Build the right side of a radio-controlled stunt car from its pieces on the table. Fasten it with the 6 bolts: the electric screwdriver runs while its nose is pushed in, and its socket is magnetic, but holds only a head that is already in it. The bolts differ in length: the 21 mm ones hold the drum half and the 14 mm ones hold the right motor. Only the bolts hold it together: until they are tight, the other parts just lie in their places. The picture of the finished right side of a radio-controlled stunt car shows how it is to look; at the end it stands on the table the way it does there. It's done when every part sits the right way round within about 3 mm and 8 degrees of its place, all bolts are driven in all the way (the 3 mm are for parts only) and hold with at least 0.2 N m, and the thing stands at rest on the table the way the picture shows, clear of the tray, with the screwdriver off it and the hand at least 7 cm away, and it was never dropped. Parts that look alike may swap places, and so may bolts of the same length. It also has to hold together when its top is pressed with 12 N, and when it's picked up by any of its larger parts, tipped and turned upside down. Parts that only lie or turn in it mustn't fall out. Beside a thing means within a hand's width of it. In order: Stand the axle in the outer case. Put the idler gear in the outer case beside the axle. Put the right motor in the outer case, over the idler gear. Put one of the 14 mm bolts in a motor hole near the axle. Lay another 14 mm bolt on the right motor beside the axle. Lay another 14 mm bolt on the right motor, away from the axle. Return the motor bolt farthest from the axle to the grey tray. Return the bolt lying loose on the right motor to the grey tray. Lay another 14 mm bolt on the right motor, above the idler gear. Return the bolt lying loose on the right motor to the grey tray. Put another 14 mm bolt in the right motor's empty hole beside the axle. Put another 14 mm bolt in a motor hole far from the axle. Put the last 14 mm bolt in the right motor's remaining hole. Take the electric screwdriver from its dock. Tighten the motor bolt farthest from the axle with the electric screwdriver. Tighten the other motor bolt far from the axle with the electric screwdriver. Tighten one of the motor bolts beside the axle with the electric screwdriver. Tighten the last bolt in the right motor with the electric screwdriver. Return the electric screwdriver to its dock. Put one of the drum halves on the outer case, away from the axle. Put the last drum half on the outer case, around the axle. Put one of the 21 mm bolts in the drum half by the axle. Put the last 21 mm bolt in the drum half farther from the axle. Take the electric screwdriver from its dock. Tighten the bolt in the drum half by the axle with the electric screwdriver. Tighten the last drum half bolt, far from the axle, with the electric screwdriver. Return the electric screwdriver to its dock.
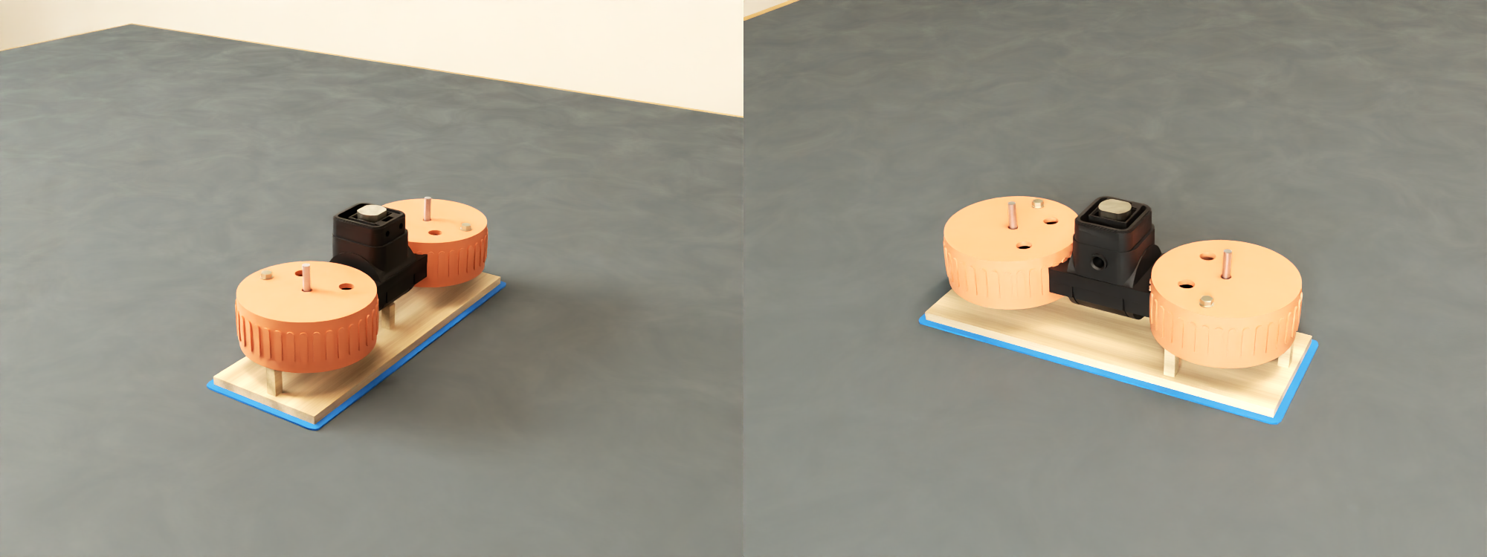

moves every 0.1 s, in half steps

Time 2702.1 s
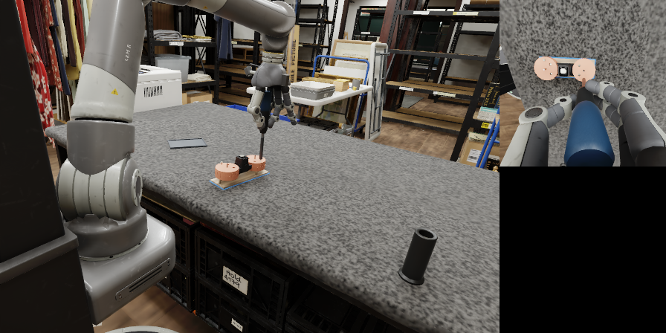C524 R515561479498600503573499568018t500482674i530513676m500523678r470603673e439480416

hold
hold
R500500500
R500502500
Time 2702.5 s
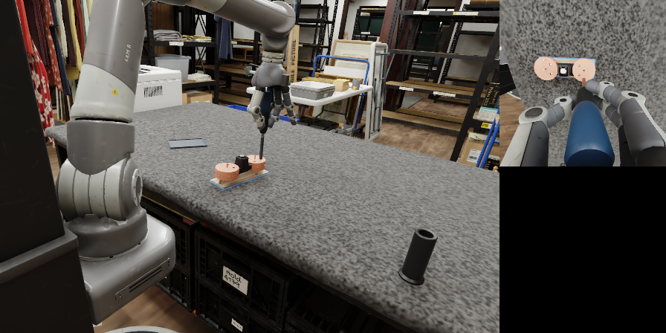C524 R515561479498600503573499568018t500482674i530513676m500523678r470603673e439480416

R500504500
R500506500
R500510500
R500510500
